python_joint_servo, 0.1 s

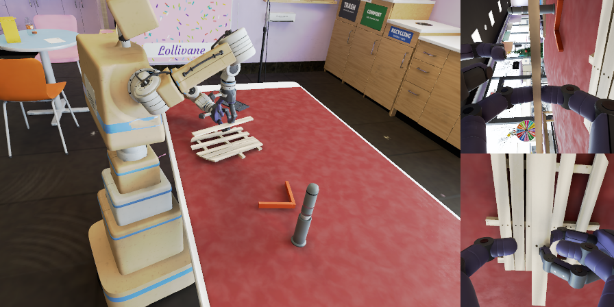R joints 124 16 -115 106 -64 24 87, 378 -143 149, 0 3 -100, -5 100 3, 38, tips 0 -28 130, 0 27 131. L joints 47 11 -66 76 -24 20 39, 408 -137 115, 6 -100 -4, -1 4 -100, 2, tips 0 10 129, 0 -9 130. Torso joints 418. Base. Camera -236 -1139 758, 45 70 -56, 86 -51 6
right.servo_j([2.164, 0.271, -2.002, 1.855, -1.125, 0.421, 1.516])
right.gripper.move(0.038)
right.move_thumb(0.000, -0.028, 0.130)
right.move_index(0.000, 0.027, 0.131)
left.servo_j([0.829, 0.200, -1.159, 1.324, -0.420, 0.354, 0.684])
left.gripper.move(0.002)
left.move_thumb(0.000, 0.010, 0.129)
left.move_index(0.000, -0.009, 0.130)
torso.move(0.418)
base.move(0.000, 0.000, 0.000)

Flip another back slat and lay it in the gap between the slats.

right.servo_j([2.162, 0.262, -1.996, 1.846, -1.124, 0.422, 1.520])
left.servo_j([0.828, 0.201, -1.160, 1.328, -0.420, 0.351, 0.683])
left.gripper.move(0.000)
left.move_thumb(0.000, 0.001, 0.123)
left.move_index(0.000, 0.006, 0.120)
